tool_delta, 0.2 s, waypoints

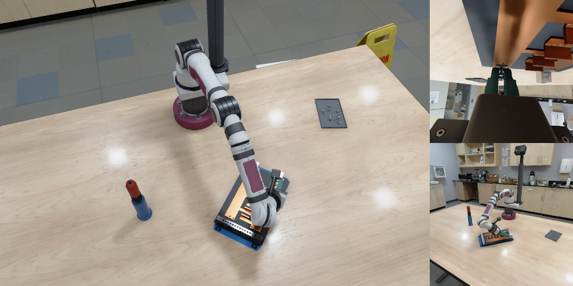R 183 933 517, 31 61 73, -91 -3 41, 8. Camera 972, -2 81 59, 100 2 0

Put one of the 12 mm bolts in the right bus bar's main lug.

R499500501500500500492
